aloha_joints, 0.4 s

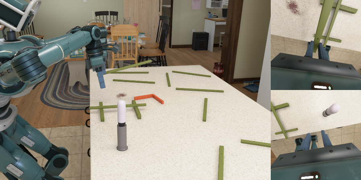R joints 126 60 -103 112 -75 94 -129, 422 -265 263, 17 0 -99, 0 -100 0, 36. L joints 102 32 -86 100 -81 98 -112, 449 110 208, 5 1 -100, -3 -100 -1, 17. Torso joints 293. Base. Camera 377 -1343 622, 16 93 -34, 99 -17 0
[1.781, 0.566, -1.495, 1.754, -1.411, 1.712, -1.963, 0.15, 2.194, 1.042, -1.793, 1.958, -1.301, 1.645, -2.244, 0.33, 0.293, 0.000, 0.000, 0.000]

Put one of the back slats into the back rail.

[1.631, 0.490, -1.550, 1.767, -1.414, 1.643, -1.907, 0.00, 2.194, 1.042, -1.792, 1.958, -1.301, 1.645, -2.244, 0.33, 0.294, 0.000, 0.000, 0.000]
